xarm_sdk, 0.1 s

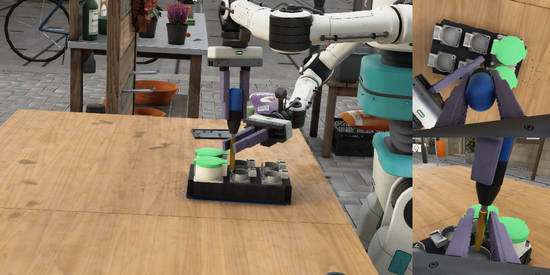R 449 144 875, 58 80 -17, 80 -60 -8, 24. L 450 134 954, -6 13 -99, 88 47 1, 36. Base. Camera 337 1789 1363, 10 -96 -27, -99 -12 6
right.set_servo_cartesian([448.9, 144.3, 874.9, -154.5, -79.5, 28.1])
right.set_gripper_position(161)
left.set_servo_cartesian([450.3, 133.6, 954.2, 179.7, -8.3, 118.3])
left.set_gripper_position(238)
base.move(0.0, 0.0, 0.0)

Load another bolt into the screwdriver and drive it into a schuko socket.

right.set_servo_cartesian([450.0, 143.6, 874.2, -156.5, -78.4, 21.0])
left.set_servo_cartesian([449.2, 134.1, 953.1, 180.3, -8.8, 118.3])
left.set_gripper_position(174)
base.move(-0.1, -0.1, 0.0)
